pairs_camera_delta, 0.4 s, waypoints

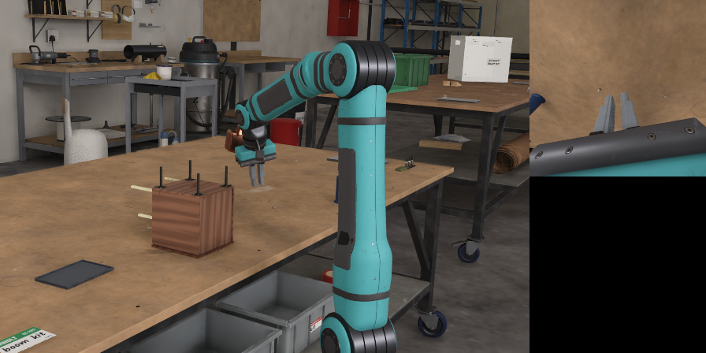R -22 15 2071, 5 86 51, -92 24 -32, 12. Base. Camera 555, 3 -98 -21

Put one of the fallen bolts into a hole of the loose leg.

position x=+42 y=+20 z=+64 rotation rx=+6.7 ry=+26.2 rz=+15.4 | base forward=+0 left=+0 turn_left=+0.0
